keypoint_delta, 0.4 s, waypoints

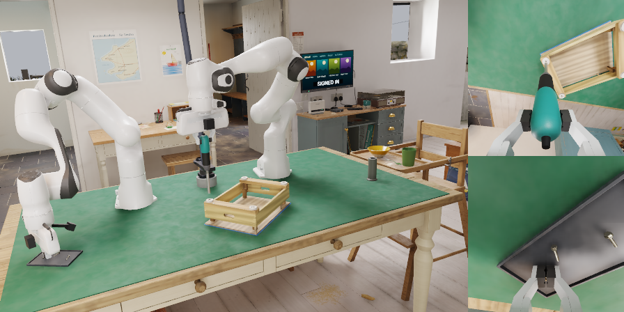R -676 634 1184, 0 100 0, 69 0 -73, 2. L -127 317 1379, 1 100 0, 82 0 58, 35. Camera 650, -2 27 96, 100 6 0

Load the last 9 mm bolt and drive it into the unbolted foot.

R499498499504500496498500503 L500499500492500494508500506
